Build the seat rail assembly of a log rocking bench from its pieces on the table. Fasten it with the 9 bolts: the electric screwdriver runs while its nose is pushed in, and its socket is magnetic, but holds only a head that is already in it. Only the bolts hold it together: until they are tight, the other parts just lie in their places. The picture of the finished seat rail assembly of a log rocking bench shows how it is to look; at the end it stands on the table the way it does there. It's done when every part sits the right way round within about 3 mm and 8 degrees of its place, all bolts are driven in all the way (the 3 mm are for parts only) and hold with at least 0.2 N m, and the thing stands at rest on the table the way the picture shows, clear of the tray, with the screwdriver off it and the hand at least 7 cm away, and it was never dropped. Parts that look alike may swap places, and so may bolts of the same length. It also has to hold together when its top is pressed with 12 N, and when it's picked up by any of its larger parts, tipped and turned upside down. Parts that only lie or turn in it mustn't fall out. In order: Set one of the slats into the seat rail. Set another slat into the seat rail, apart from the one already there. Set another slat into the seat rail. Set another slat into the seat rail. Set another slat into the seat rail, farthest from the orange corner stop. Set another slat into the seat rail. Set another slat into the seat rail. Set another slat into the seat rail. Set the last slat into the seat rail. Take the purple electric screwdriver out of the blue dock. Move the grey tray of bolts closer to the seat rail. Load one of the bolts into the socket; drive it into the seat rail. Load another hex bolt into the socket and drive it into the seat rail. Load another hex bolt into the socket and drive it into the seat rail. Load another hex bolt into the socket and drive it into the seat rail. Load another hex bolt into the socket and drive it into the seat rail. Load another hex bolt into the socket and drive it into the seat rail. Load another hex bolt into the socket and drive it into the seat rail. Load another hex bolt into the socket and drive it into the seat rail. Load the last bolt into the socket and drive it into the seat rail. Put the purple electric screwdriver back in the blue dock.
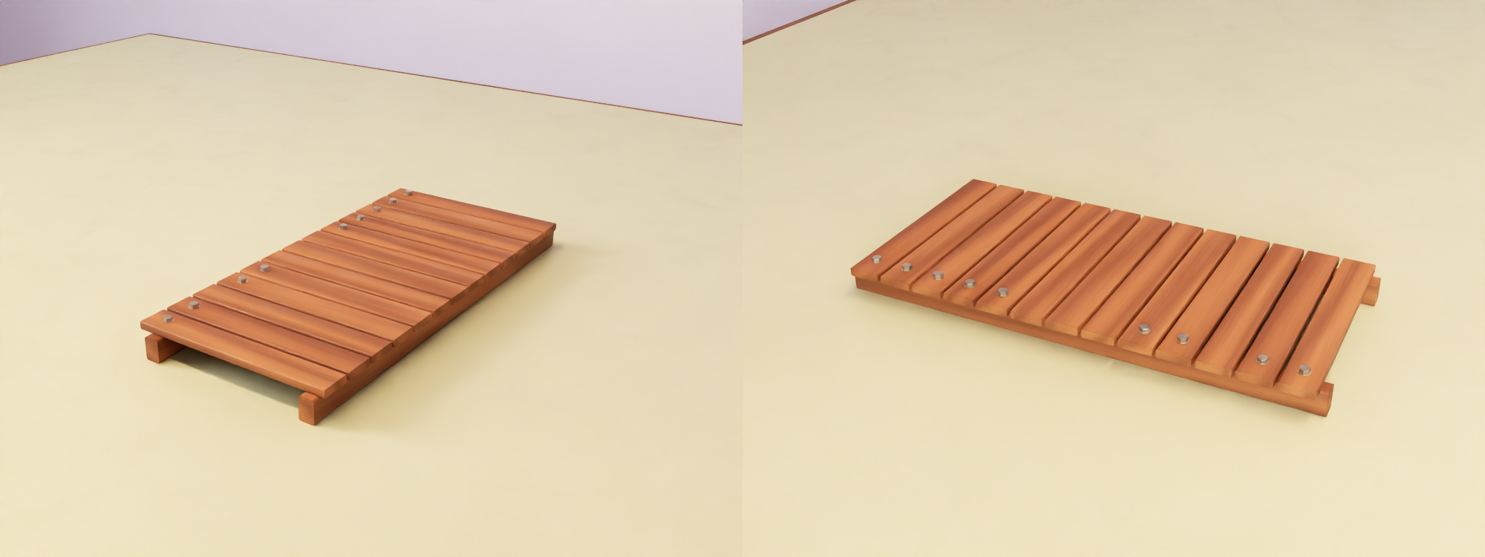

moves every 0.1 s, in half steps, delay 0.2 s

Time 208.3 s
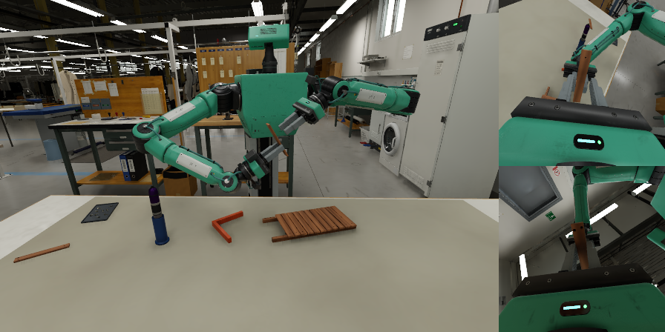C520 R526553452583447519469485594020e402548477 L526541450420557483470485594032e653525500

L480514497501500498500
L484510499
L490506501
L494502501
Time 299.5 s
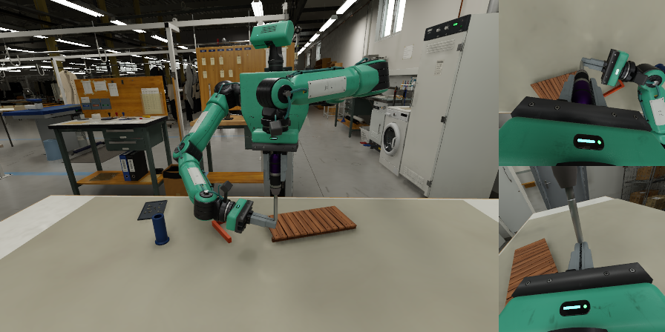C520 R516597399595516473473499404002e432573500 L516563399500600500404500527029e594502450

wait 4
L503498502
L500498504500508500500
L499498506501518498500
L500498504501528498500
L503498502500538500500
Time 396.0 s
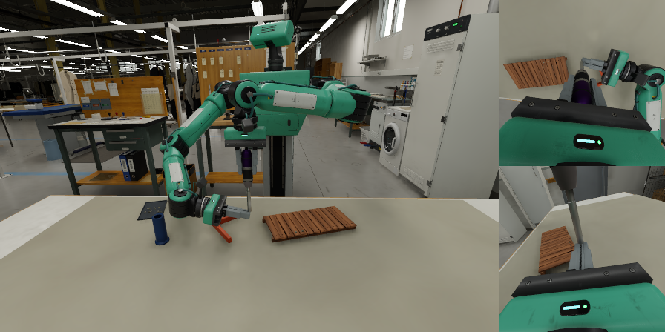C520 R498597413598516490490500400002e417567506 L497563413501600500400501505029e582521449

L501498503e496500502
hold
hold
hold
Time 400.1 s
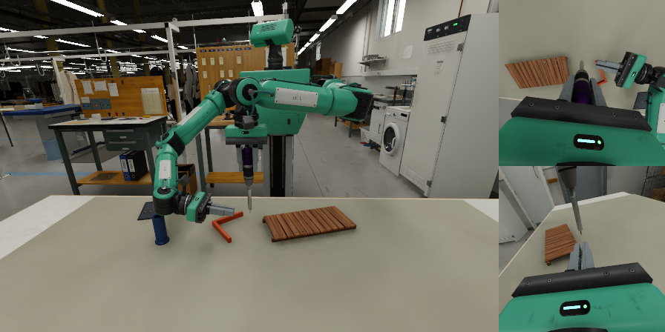C520 R485596415598518491491501400003e412563509 L499561413500600500401500511029e585520449

R568530547514488542500 L547512515500512500500
R578534553513490551500 L551516517500514500500
R581540555508494555500 L554520519500516500500
R581542555498500553500e508438460 L557522519502516501500
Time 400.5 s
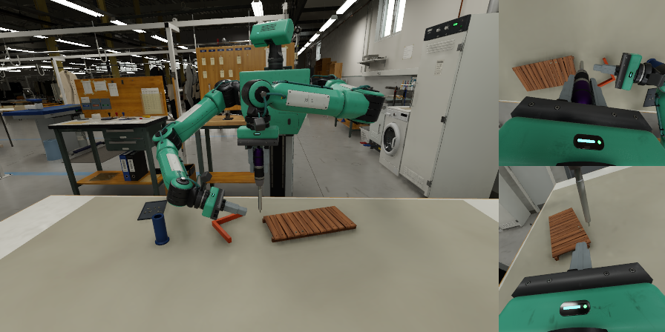C520 R499602424589545502497509400000e410556505 L508564416500600499402500519029e595523449

R577542550490504546500 L557522519502516501500
R562546541489506533500 L555522518501516498500
R546550528489506521500 L551524517501516498500e550510507
R524546518493504512500 L546526517500516500500
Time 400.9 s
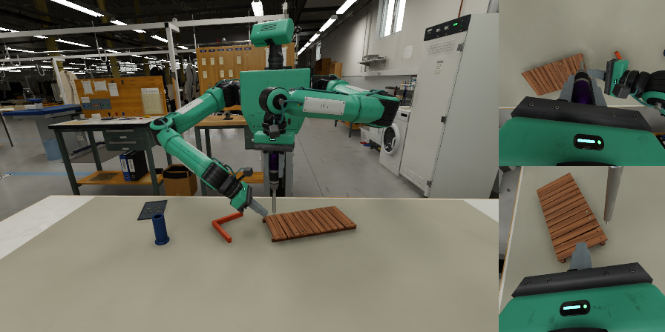C520 R514612434570571497493504400000e412545498 L520570420500600500405500531029e607527450

R507536507 L543528515500514500500
R501524503 L532530513500510500500
R501514503 L521534511500508500500
R499508502 L512532507
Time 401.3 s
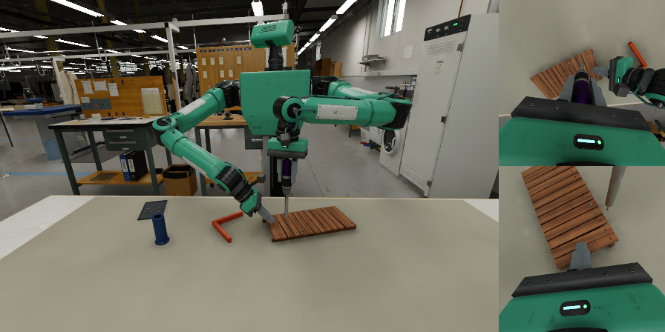C520 R517620436566575494491500400000e415547497 L528577423500600500409500540029e617530452

R499506502 L505528503
R499506502 L502520501
R499508502 L500514500
Re507500497 L499506502
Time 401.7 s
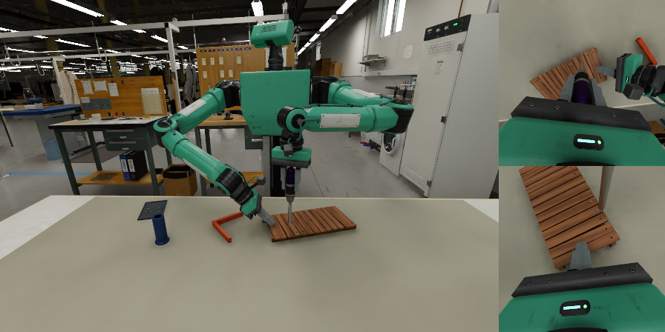C520 R517621436567574494491500400000e415548497 L530583423500600500409500542029e618533453

hold
hold
hold
hold
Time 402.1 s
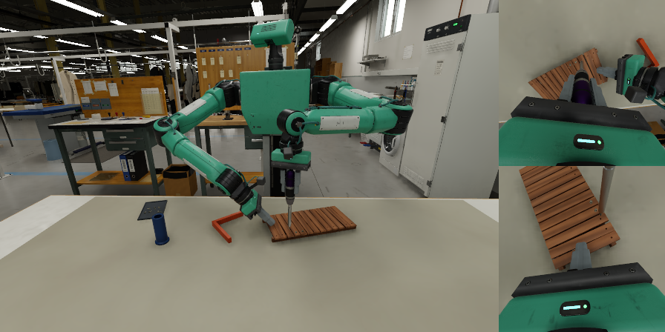C520 R517621436567574494491500400000e415547497 L530584423500600500409500542029e618533453

R499508502499500502500
hold
hold
hold
hold
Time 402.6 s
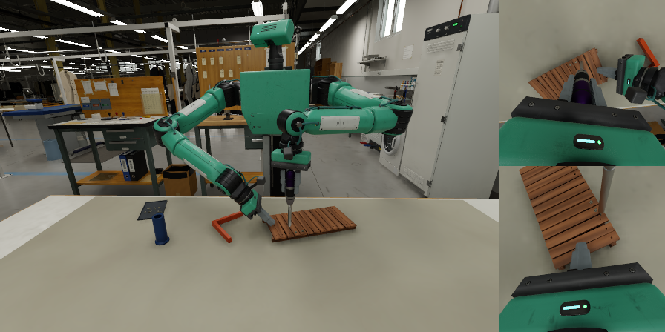C520 R517621436567574494491499400000e415547497 L530584423500600500409500542029e618533453

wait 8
L502500501
L502506501
L503510499
L501510498
L501508498
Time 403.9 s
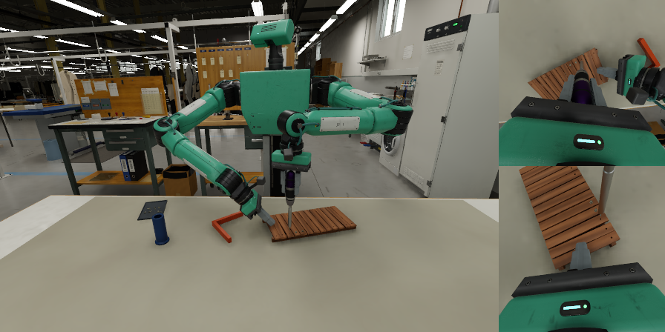C520 R517621436567574494491499400000e415547497 L530586423500600500409500542029e618534453

L500504500
L502500501
L502500501
hold
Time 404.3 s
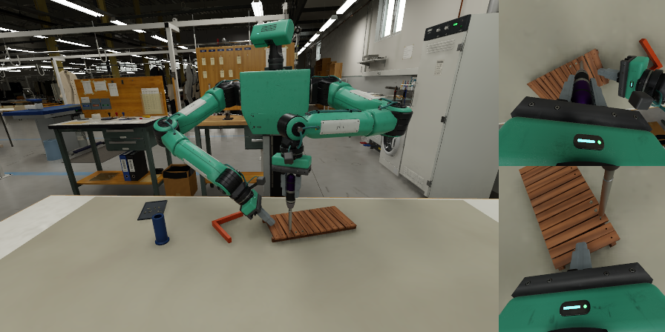C520 R517621436567574494491499400000e415547497 L530587423500600500409500542029e618535453

hold
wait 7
L497498501
L498500499
L500502500
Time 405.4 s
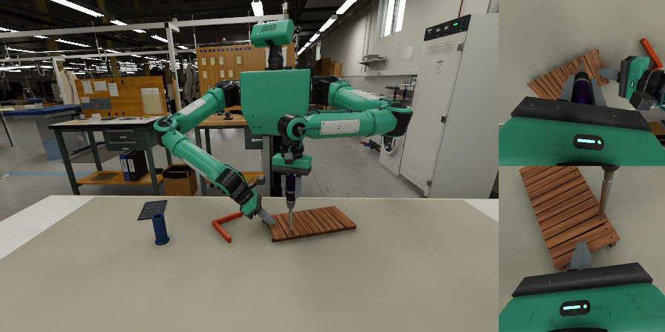C520 R517621436567574494491499400000e415547497 L530588423500600500409500542029e618535454

hold
L501500503
L501500503
L502502501
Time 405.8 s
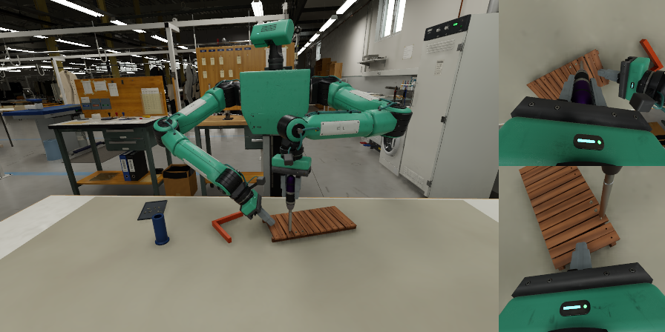C520 R517621436567574494491499400000e415547497 L530588423500600500409500542029e618535454

hold
L500500500
L499500502
hold
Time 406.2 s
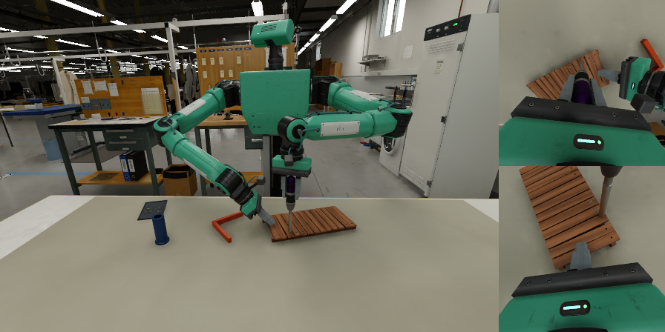C520 R517621436567574494491499400000e415547497 L530589423500600500409500542029e618536454

hold
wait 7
L502502501
L502508501
L501512503
